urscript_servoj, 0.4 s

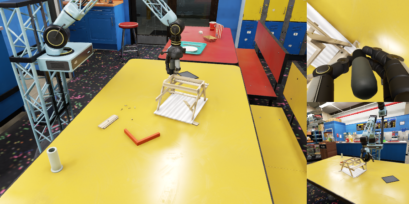R joints -18 42 -17 96 20 46 -122, 757 86 154, -3 4 -100, -39 92 5, 23, tips 0 -22 175, 30 19 177, 0 25 178, -30 95 176. Torso joints 509. Base. Camera 826 -1326 729, -12 86 -49, 99 14 -1
servoj([-0.3176, 0.7381, -0.3022, 1.6710, 0.3483, 0.8050, -2.1288])
rq_move(216)
set_thumb([0.000, -0.022, 0.175])
set_index([0.030, 0.019, 0.177])
set_middle([0.000, 0.025, 0.178])
set_ring([-0.030, 0.095, 0.176])
set_torso([0.509])
set_base([0.000, 0.000, 0.0000])

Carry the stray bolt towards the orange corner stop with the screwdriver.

servoj([-0.4117, 0.7474, -0.4510, 1.7051, 0.5028, 0.7923, -1.6149])
rq_move(241)
set_thumb([0.000, 0.002, 0.165])
set_index([0.030, -0.002, 0.168])
set_middle([0.000, 0.007, 0.172])
set_torso([0.510])
